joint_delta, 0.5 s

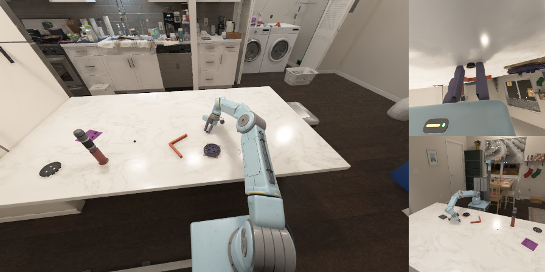R joints 15 72 40 48 -43 105 -153, 691 68 775, -36 43 -83, -77 -64 0, 23. Torso joints 406. Base. Camera 21 175 1397, 71 -8 -70, -12 -99 0

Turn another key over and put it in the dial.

R498414482628490340615500 B500500500
